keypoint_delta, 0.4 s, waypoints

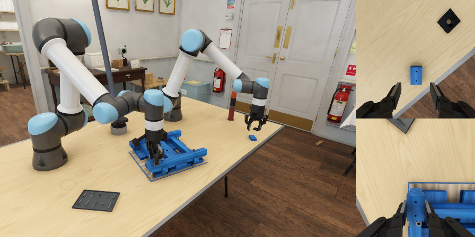R -83 525 813, 0 100 0, -53 0 85, 31. L 483 543 1221, 0 100 0, 100 0 5, 57. Camera 624, 1 38 92, 100 -4 0

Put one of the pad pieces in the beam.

R500506500495500507504500493 L500500500
